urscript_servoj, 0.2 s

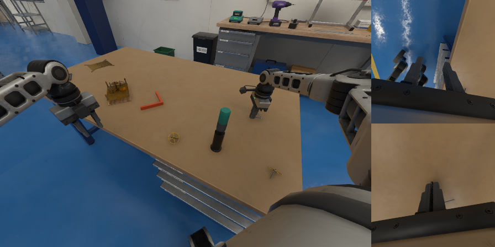R joints 71 63 -91 51 95 -71 -73, 452 -564 30, 0 0 -100, 86 -51 0, 3. L joints 78 19 -74 58 79 -94 68, 564 128 134, -5 -6 -100, 50 -86 3, 42. Torso joints 387. Base. Head -25 45. Camera 114 -34 502, 64 -30 -71, -42 -91 0
servoj([1.2391, 1.1081, -1.5847, 0.8837, 1.6536, -1.2359, -1.2817]) # right
rq_move(248) # right
servoj([1.3671, 0.3251, -1.2982, 1.0130, 1.3725, -1.6408, 1.1825]) # left
rq_move(158) # left
set_torso([0.387])
set_base([0.000, 0.000, 0.0000])
set_head([-0.4313, 0.7857])

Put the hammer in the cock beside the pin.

servoj([1.3033, 1.1511, -1.5659, 0.9487, 1.6198, -1.3128, -1.2543]) # right
rq_move(255) # right
set_base([0.000, 0.000, -0.0002])
set_head([-0.4293, 0.7854])
